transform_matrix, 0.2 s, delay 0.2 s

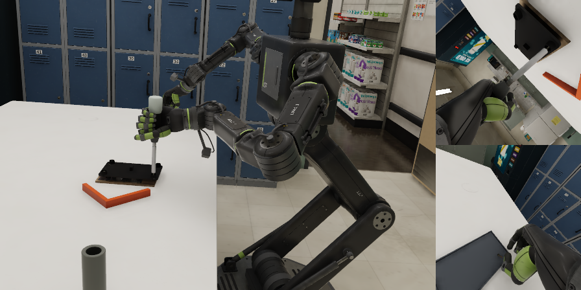R 361 -535 40, 17 6 -98, 55 -83 4, 0, tips 17 36 106, 19 59 108, 7 44 74, -10 40 66, -21 39 59. L 523 165 169, 86 51 -5, -49 85 17, 0, tips 35 -63 103, 20 -37 69, 6 -36 69, -9 -31 66, -21 -29 64. Base. Camera 553 1269 507, -22 -92 -31, -98 21 7
right matrix: 0.816 0.552 0.170 0.361 0.550 -0.833 0.062 -0.535 0.176 0.043 -0.983 0.040; gripper: 0.000; thumb: 0.017 0.036 0.106; index: 0.019 0.059 0.108; middle: 0.007 0.044 0.074; ring: -0.010 0.040 0.066; little: -0.021 0.039 0.059
left matrix: -0.128 -0.494 0.860 0.523 0.120 0.853 0.508 0.165 -0.984 0.168 -0.050 0.169; gripper: 0.000; thumb: 0.035 -0.063 0.103; index: 0.020 -0.037 0.069; middle: 0.006 -0.036 0.069; ring: -0.009 -0.031 0.066; little: -0.021 -0.029 0.064
base: 0.000 0.000 0.000

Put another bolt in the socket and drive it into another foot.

right matrix: 0.816 0.552 0.171 0.361 0.550 -0.833 0.062 -0.535 0.176 0.044 -0.983 0.041; gripper: 0.001; index: 0.018 0.059 0.108; middle: 0.006 0.043 0.074; little: -0.021 0.040 0.059
left matrix: -0.134 -0.493 0.860 0.519 0.116 0.854 0.508 0.167 -0.984 0.168 -0.057 0.168; thumb: 0.035 -0.064 0.102; index: 0.021 -0.044 0.058; middle: 0.006 -0.045 0.056; ring: -0.010 -0.042 0.051; little: -0.023 -0.040 0.047
